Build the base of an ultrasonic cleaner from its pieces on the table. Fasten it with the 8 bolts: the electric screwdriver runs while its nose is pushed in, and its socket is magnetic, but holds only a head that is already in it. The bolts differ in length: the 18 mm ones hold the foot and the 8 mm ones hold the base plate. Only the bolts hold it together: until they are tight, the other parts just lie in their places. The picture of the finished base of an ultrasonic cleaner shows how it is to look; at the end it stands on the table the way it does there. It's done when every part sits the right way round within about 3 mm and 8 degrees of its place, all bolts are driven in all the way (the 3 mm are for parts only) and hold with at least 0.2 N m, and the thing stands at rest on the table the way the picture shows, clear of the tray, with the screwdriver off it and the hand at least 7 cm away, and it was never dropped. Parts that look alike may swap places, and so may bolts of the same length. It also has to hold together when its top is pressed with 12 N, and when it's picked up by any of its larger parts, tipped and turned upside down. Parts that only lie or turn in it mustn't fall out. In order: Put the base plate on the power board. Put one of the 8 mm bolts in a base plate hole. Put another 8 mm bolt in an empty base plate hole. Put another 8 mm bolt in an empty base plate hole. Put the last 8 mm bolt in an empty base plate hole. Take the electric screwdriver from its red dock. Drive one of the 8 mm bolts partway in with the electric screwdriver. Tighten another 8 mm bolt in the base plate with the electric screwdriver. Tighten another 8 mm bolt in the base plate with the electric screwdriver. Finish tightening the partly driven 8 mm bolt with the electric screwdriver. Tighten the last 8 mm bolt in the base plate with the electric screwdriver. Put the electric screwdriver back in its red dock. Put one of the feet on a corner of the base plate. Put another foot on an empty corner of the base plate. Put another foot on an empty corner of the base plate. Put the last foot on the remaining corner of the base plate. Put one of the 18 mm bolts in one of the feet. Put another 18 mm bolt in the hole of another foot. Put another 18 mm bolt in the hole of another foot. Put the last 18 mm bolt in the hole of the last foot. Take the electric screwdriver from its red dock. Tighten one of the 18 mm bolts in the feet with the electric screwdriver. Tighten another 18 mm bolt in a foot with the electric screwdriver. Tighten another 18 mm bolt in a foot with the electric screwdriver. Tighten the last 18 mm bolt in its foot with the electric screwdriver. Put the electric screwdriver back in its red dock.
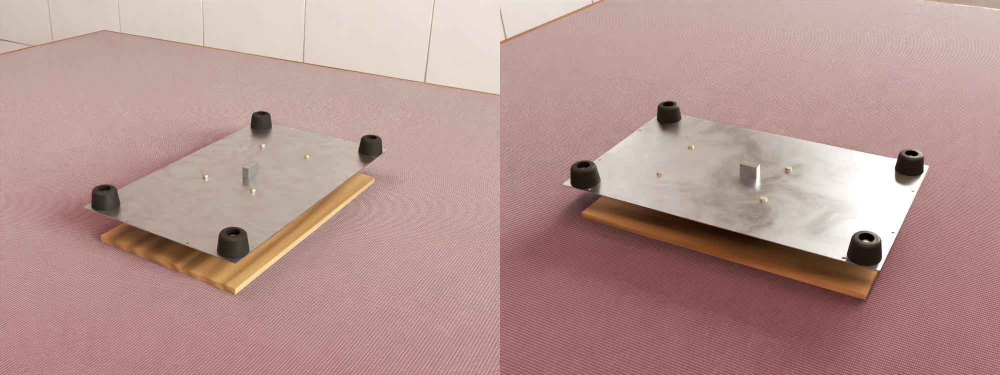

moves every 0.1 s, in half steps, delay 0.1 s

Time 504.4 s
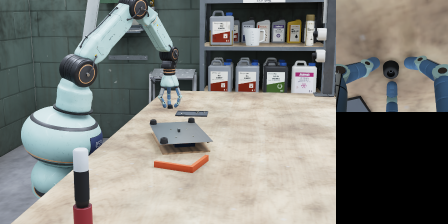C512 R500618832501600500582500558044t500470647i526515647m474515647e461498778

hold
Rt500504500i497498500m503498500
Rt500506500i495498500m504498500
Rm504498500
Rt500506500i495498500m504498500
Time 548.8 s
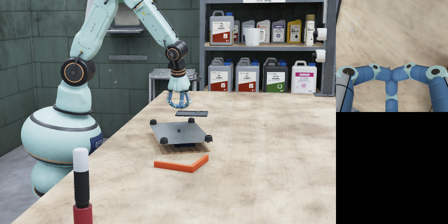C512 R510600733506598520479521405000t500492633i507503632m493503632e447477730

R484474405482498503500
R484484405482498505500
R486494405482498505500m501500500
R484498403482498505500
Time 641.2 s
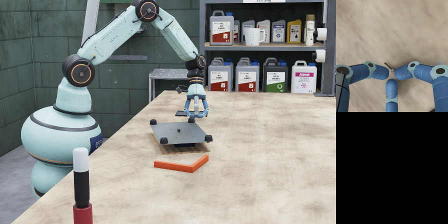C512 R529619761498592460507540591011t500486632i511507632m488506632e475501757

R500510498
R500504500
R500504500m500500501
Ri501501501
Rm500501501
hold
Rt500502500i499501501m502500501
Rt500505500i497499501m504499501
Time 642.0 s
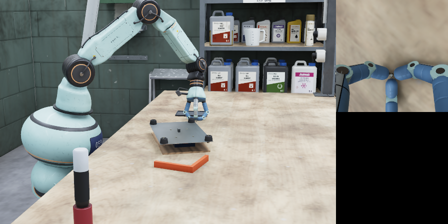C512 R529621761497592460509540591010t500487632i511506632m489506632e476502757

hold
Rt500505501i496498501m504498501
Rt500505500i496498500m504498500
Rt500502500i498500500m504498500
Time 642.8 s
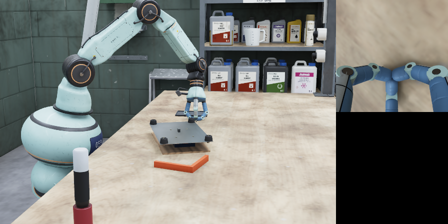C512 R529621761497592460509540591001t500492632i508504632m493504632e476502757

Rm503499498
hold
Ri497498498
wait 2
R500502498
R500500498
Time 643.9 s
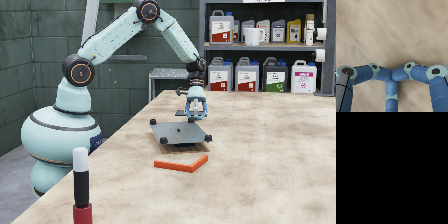C512 R529620760497592460509540591000t500492632i507504632m493504632e476502757

R500494502
R500502500
hold
hold
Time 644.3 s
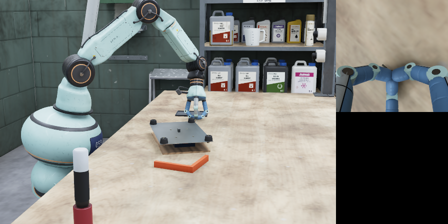C512 R529620760497592460509540591000t500492632i507504631m494504632e476502757

Rt500502499
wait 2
R500498500
R502492504t500499500i499500500m500500499
R504486508t500496500i503502500m497502500
R507480512t500494501i504503501m495503501
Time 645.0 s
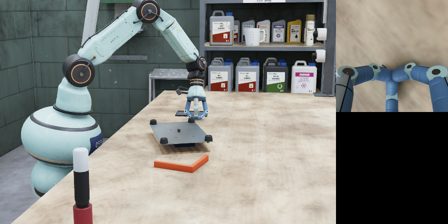C512 R529619761497592460509540591000t500492632i507504632m493504632e475501757

R507478514
R505478514
R502484508t500499500
R502492504i501500500
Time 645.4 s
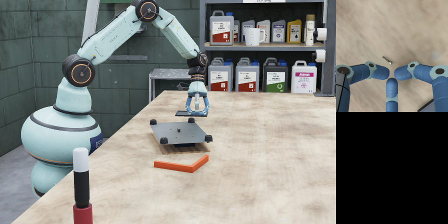C512 R530615764497592460509540591010t500487633i511507632m489506633e474500758

hold
hold
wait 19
R500502498
R498506494500498500500
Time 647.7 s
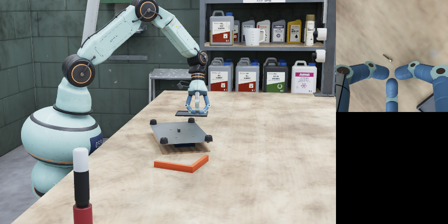C512 R530614764497592460509540591011t500487633i512507632m489507633e474500758

R497512488
R495518482500496500500
R493524478500494502500
R493524484
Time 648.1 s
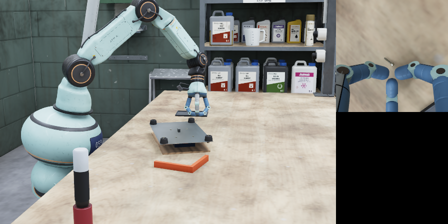C512 R529617761498591460506540591011t500487633i512507632m489507633e475500757

R496522492500498500500
R498516496
R500508498
hold
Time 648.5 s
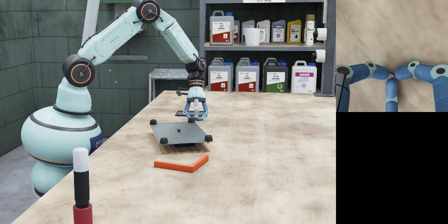C512 R529621759498592460505540591010t500487633i511506632m489506632e476502756

hold
Ri500501501
Rm499502501
Ri501501502
Rt500505500i497499501m503499501
hold
Rt500505500i496498501m504498501
Rt500505500i496498501m504498501
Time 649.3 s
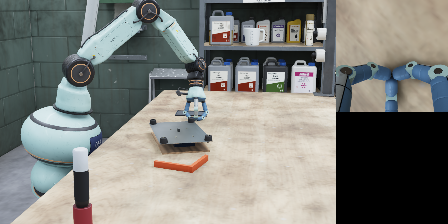C512 R529621759498592460505540591002t500491633i508504632m492504632e476502756

Rt500503500i498500501m502499501
Rt500501499i498499498m502499498
Rt500501498i497499496m504499496
hold
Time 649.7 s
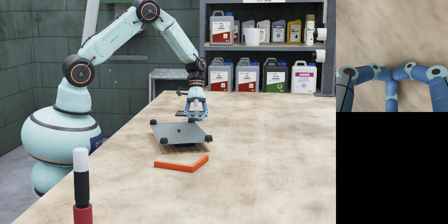C512 R529621759498592460505540591001t500492632i508504632m492504633e476502756

hold
Ri496499498m503499498
hold
hold
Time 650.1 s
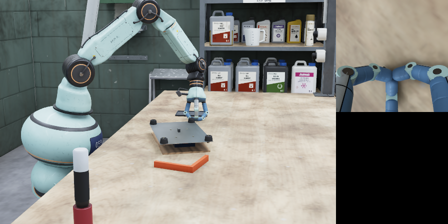C512 R529621759498592460505540591001t500493632i508504632m492504632e476502756

R500500500
R500498500
R500496500m504499498
R500494500
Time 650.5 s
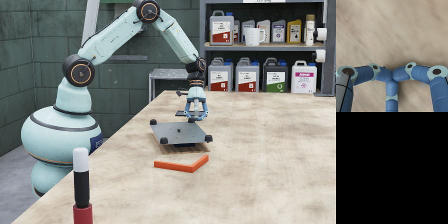C512 R529621759498592460505540591001t500493632i508505632m493504632e475501756

R500492500
R500492500t500501500m503498497
R500492500
R500490500
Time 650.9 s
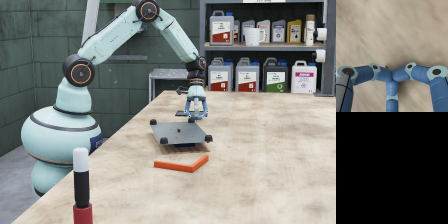C512 R529619759498592460505540591001t500492632i508505632m493504632e475500756

R500488500
hold
hold
Rm503499498
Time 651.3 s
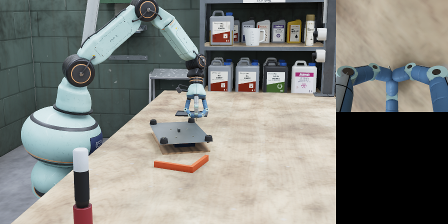C512 R529618759498592460505540591000t500492632i507505632m493504631e474500756

hold
hold
R500498500t500502499i496497497m504498498
R500492502t500504498i494496495m506497496
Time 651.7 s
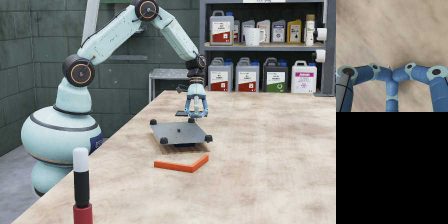C512 R529617759498592460505540591000t500492632i507504632m493504632e474500756

R500484502
R500482500m506496495
R500484500t500504497
R500490502
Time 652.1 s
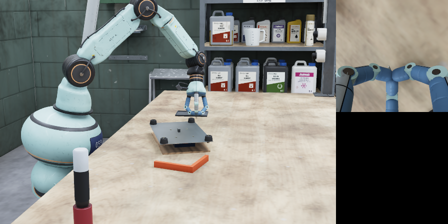C512 R529614759498592460505540591000t500492632i507504632m493504632e473498755

hold
hold
Ri493495494
hold
hold
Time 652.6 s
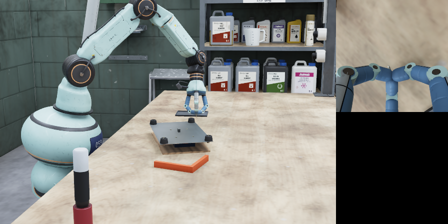C512 R529614759498592460505540591000t500492632i507504632m493504632e472498755

R496498494502500500500t500503498i495496496m505497497
R489492486504500500500i496497497m504498498
R479486473510502498500t500502499i496498497m503498498
R464478458516504497500i497498498m502499498
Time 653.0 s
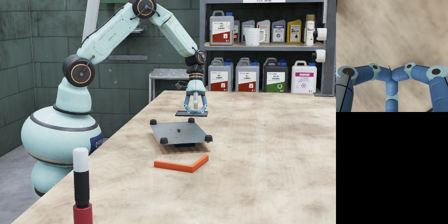C512 R527613758498592462505538592000t500492632i508504632m493504632e470494752

R453472442522504497500t500501499
R447466432526504497500m502499499
R443464428528504497500i498499498
R441464431528504497500t500501500i498499499
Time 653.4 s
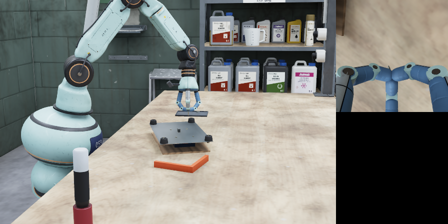C512 R516606745500598479508521597000t500492633i507503632m493504632e455482740

R441464431528504497500m501499499
R441466429528504497500
R439470427530504497500
R441478429530504499500m501500499
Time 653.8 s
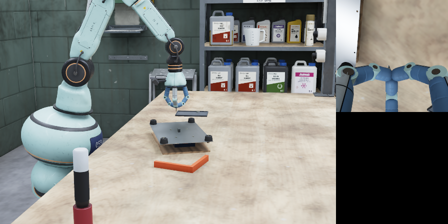C512 R503599730503600501512499599000t500492633i508503632m493503632e439474732

R439490427530504499500
R437502429528504499500
R441510433526504499500
R453518444522502499500
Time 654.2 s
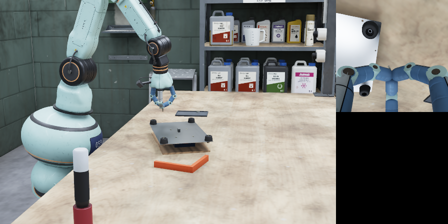C512 R489597715505597523515476596000t500492633i507503632m493504632e435473728

R468520459516500501500
R479520475510500502500
R487514489i498500499
hold
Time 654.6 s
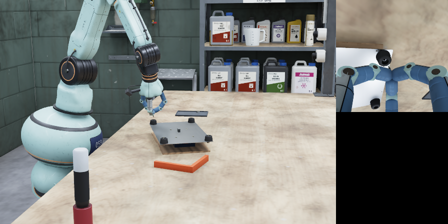C512 R483601708506594534516466592000t500492633i507503632m493504632e439475722

hold
Ri499499499
hold
hold
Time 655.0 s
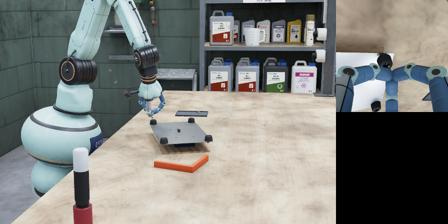C512 R482602707505594533516466593000t500492633i507504632m493504632e439475722

Rt500501499i498499499
hold
hold
hold
hold
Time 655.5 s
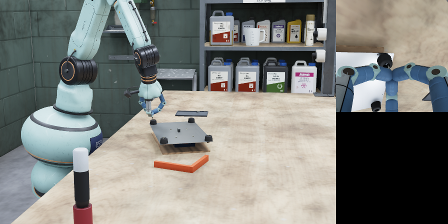C512 R482602707505594533516466593000t500493633i507504632m493504632e439475722

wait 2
R502504500502500500500
R504510500
R504512498
R504510498
